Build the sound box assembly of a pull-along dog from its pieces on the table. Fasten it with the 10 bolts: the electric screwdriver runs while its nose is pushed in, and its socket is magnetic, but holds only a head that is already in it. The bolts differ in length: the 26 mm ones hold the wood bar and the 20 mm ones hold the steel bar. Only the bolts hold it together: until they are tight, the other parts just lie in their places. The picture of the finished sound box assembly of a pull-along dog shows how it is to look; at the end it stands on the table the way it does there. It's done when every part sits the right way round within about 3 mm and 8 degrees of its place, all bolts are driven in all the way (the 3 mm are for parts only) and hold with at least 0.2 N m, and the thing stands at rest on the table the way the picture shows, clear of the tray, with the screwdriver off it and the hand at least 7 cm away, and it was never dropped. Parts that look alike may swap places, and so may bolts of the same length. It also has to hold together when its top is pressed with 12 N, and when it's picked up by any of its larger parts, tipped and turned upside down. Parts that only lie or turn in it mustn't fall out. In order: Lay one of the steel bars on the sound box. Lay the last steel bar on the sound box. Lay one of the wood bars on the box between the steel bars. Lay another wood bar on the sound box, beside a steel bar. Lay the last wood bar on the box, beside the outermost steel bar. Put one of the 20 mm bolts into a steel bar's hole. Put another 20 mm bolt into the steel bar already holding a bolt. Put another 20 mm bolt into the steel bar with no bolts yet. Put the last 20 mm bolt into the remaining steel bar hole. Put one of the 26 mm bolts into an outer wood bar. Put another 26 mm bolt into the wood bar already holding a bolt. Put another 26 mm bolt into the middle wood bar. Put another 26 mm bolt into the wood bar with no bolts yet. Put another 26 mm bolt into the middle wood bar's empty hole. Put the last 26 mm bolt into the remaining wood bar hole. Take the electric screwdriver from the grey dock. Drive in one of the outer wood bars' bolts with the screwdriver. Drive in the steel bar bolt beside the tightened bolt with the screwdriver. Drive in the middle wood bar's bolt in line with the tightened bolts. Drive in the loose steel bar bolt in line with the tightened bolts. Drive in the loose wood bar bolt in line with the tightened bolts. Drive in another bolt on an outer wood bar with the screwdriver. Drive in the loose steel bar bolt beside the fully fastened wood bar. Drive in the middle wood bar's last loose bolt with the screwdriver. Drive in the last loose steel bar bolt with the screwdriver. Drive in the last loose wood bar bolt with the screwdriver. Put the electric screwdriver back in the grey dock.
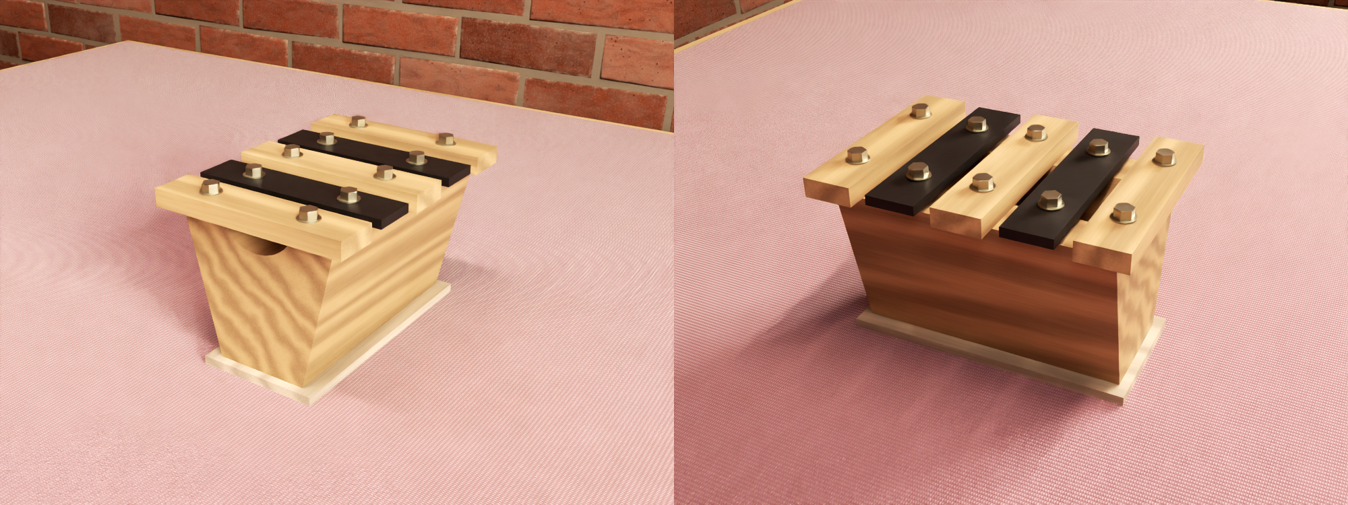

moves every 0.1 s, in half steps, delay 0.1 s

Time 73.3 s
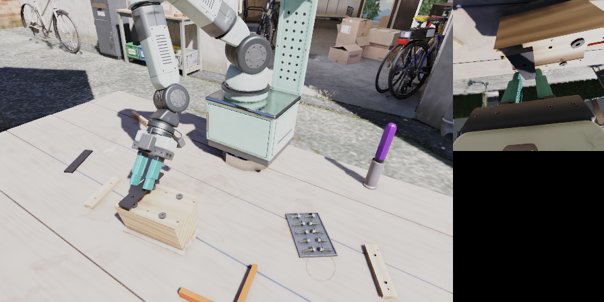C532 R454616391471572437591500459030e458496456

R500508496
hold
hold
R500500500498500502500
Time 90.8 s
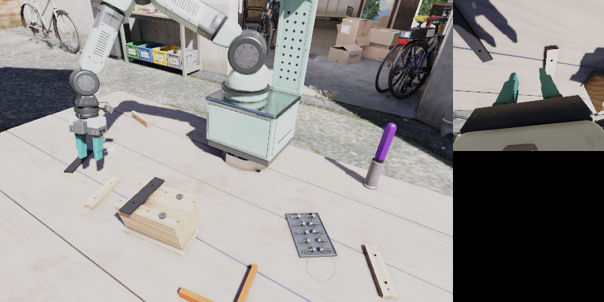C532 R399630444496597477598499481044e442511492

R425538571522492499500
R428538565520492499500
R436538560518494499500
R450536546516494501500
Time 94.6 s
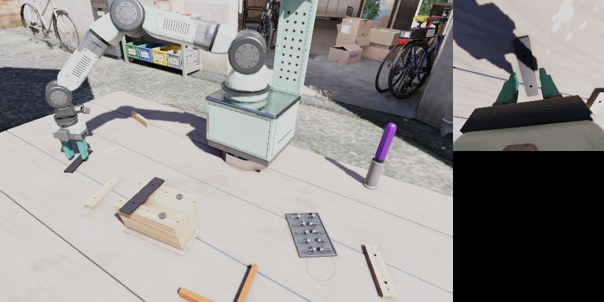C532 R376645468500600500599500490044e433533490

R500512500502500500500
R500516500
R500518500
R498516502
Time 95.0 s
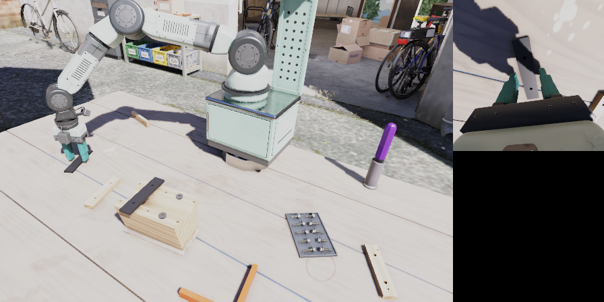C532 R376648468500600501599500490044e433535490

hold
R500504500
hold
R500500500500500500476
hold
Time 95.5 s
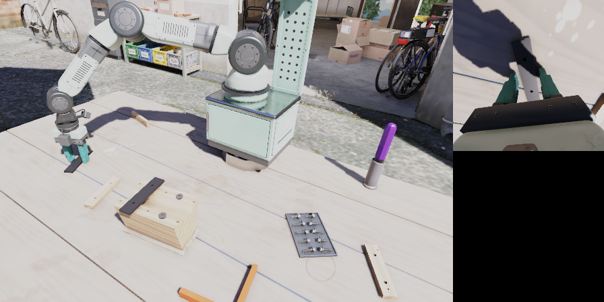C532 R375649468500600501599500490044e432536489

hold
hold
hold
hold
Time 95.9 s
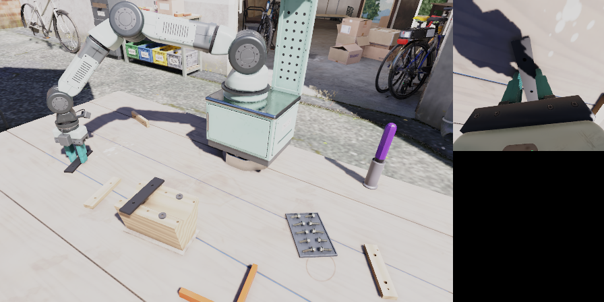C532 R375649468500600501599500490030e432536489

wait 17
R502494500
R506486496
R512474490
R525466479500502500500
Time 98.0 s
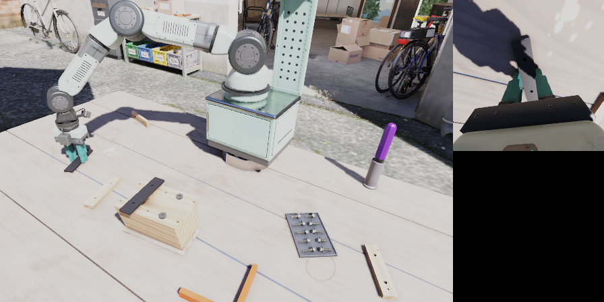C532 R376648467500600501599500490030e433535489

R543460466500504500500
R560462452500506500500
R568464442500506500500
R572464435500506500500
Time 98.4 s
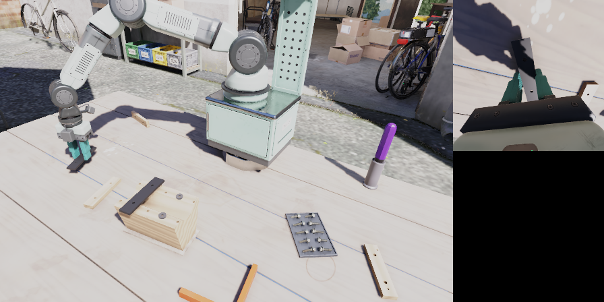C532 R384641461500600501599500487030e436524486

R576462433500506498500
R578464435500508498500
R576468437500508500500
R574472439500508500500
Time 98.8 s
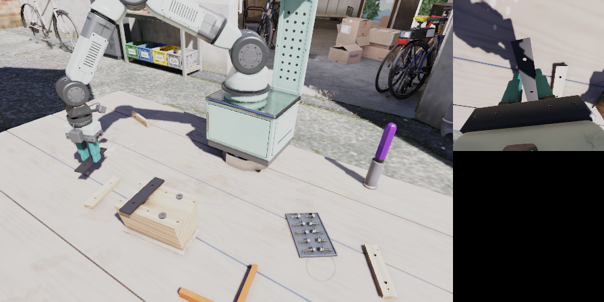C532 R400634447500600501598500482030e442512476

R576470439500506498500
R578466435500506498500
R580462435500508500500
R580462435500508500500e545460462
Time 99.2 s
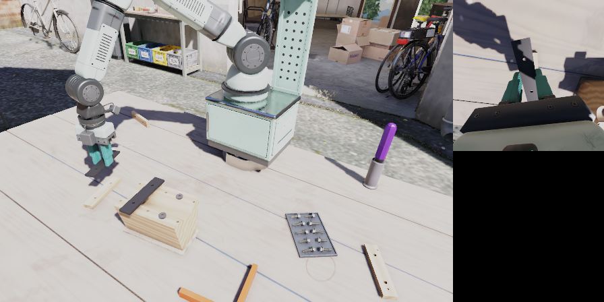C532 R415627434500600501597500477030e450502465

R578464435498506500500
R578464433498506500500
R582466433500508500500
R582468433500508498500
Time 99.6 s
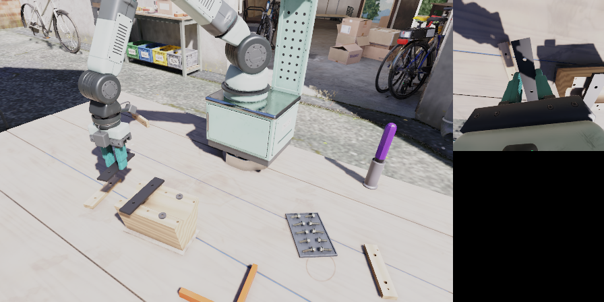C532 R431620420500600500596500472030e459494457

R582474435500506498500
R583482431500506500500
R582490433500508500500
R583494431500508500500
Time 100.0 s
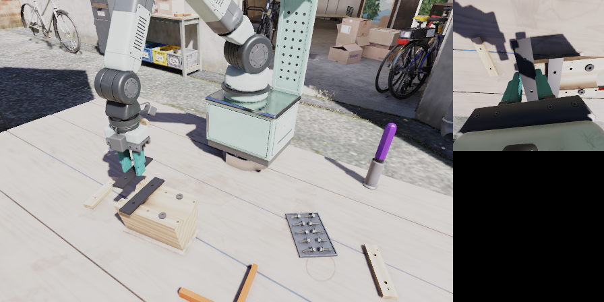C532 R448615406500600501594500467030e470490447

R580500433500508500500
R574506437500506500500
R570514441500506500500
R560518450
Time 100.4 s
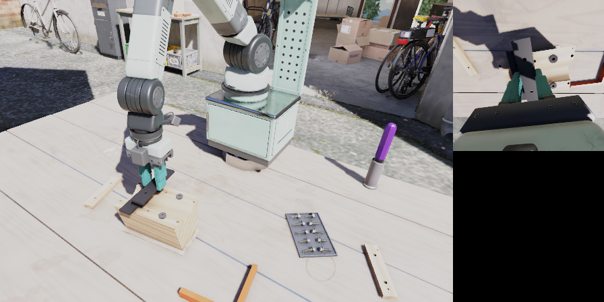C532 R464615392500600501592500462030e479490437

R543522464498504500500
R525520479
R508512490
R502506496
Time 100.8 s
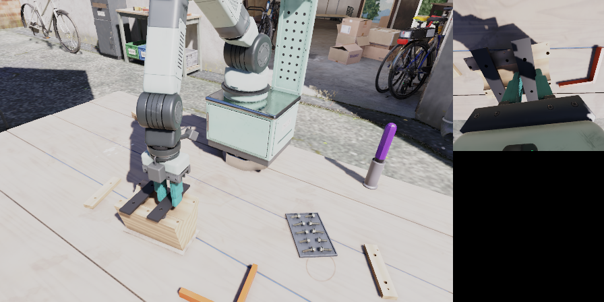C532 R474619384500600500591500459030e484494429

hold
hold
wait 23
R500502500502500498500
R500504500
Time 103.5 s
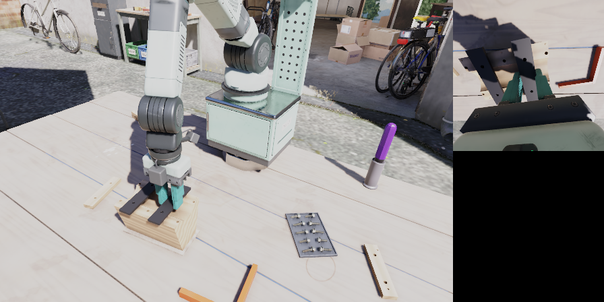C532 R474620383500600500591500459030e484494428

R500504502
R500502502
R500502502
hold
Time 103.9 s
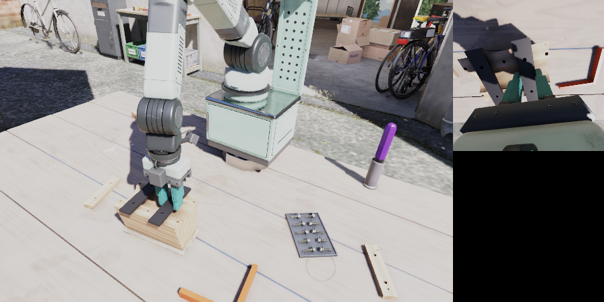C532 R474621383501600501591500459030e483495428

hold
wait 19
R500500500502500500514
R500500500502500500508
hold
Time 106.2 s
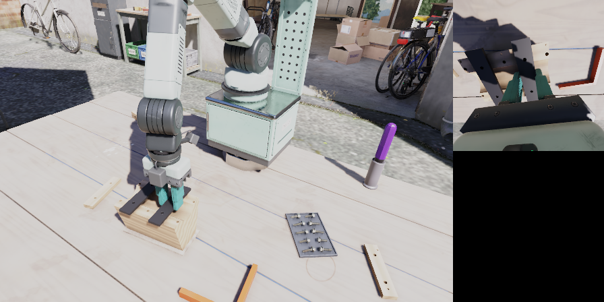C532 R474621383501600501591500459034e483495428

hold
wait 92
R500498500
R500494500
R498486502
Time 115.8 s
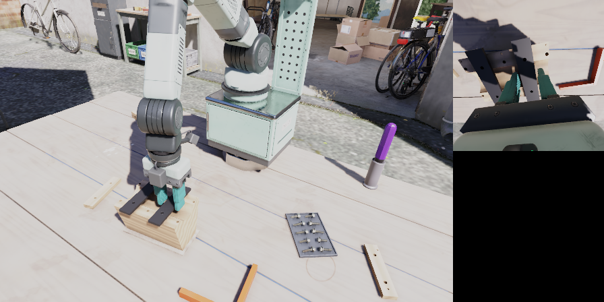C532 R474621383501600502591500459038e483495428

R492476506
R480472513
R465476525500498500500
R447484536500496500506
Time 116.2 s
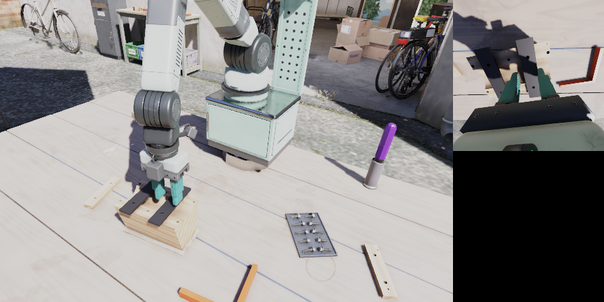C532 R472617385501600502591500459038e483492431

R424490549500496500500
R412496559500496500500
R406502565500496500500
R410508563500494500500
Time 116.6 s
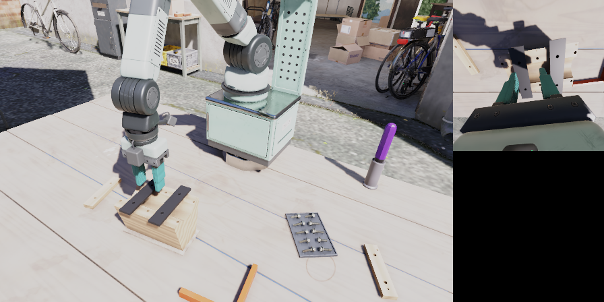C532 R458614394501600501592500462044e476491439

R410514559e442516546
R414526553500496500500
R414542551498496500500
R420558549498494500500
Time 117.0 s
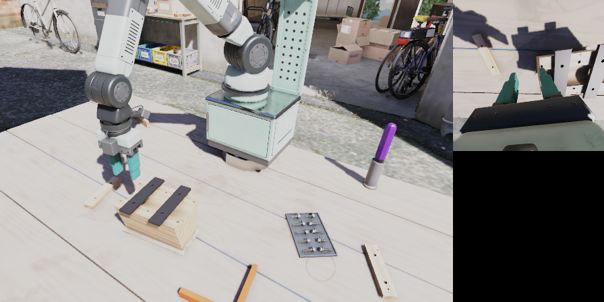C532 R440617407501600501594500465044e465494449

R422566549500496502500
R428568545500496502500
R430570545
R441564538500496500500
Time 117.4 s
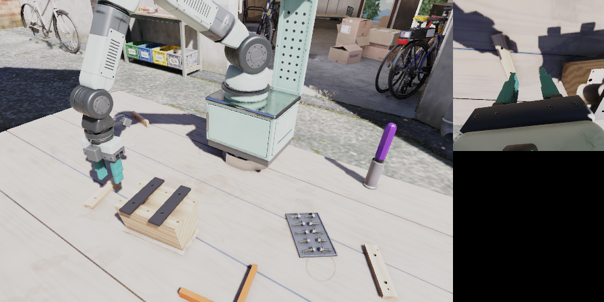C532 R424630417501600501595500468044e453505453

R453552530
R467538523
R484522511
R494510504
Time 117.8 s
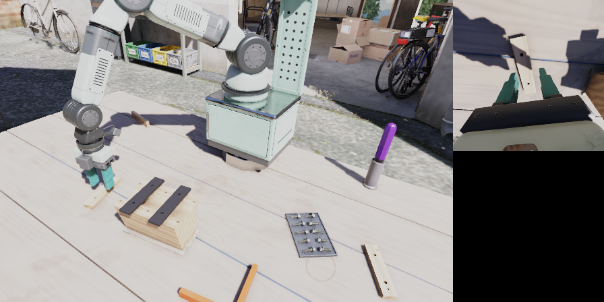C532 R414641424501600501595499470044e445515457

hold
R500500500
hold
hold
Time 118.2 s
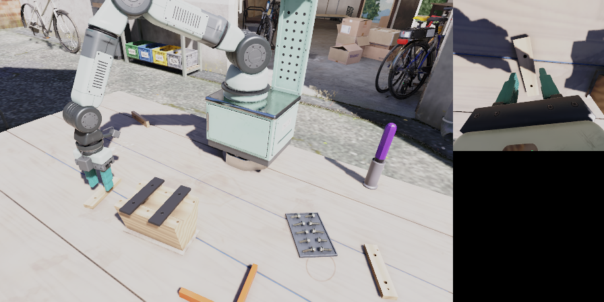C532 R413643425501600501595499470044e444516457

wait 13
R500502500
R500506500
R500510500
R500514502
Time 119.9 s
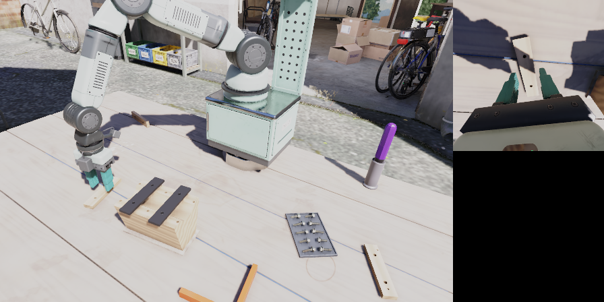C532 R413644425501600501595500470044e444517457

R500518502
R498516502
R498512500
hold
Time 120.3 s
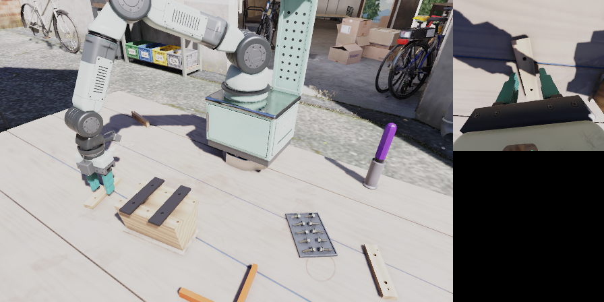C532 R413646425501600501595499470044e443519456

hold
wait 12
R500498500
hold
hold
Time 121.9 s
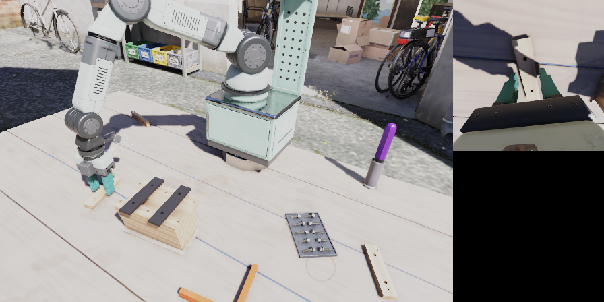C532 R413647425501600501595500470044e443519456

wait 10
R500500500500500500476
hold
hold
hold
hold
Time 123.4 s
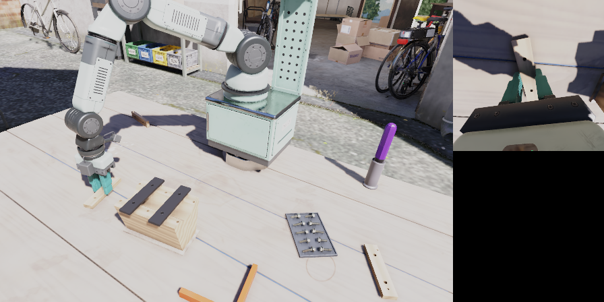C532 R413647425501600501595499470030e443519456

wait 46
R502496500
R502488500
R502474498502496500500
R506460496504492498500
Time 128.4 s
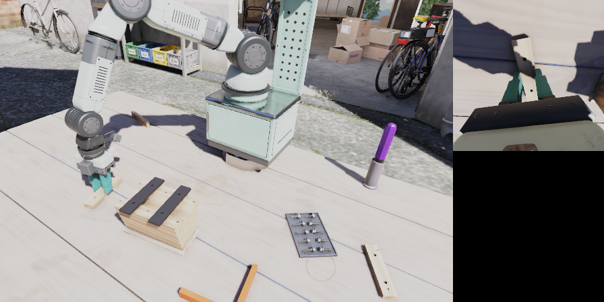C532 R413646425501600501595500470030e443518456

R512444490510482494500
R517428485516472491500
R523418479522462489500
R529410475528454487500
